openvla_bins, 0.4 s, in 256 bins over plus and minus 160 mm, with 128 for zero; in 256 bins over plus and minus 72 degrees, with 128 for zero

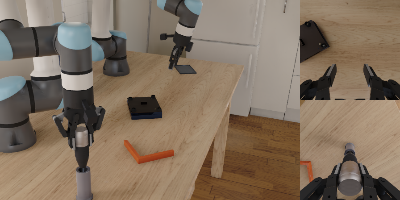R -180 102 943, -2 92 39, -87 17 -46, 37. L 106 -166 1628, -26 82 51, 34 -42 84, 60. Camera 658, 2 -92 -39

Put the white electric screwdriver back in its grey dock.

128 131 129 128 128 128 82 128 128 128 128 128 128 179
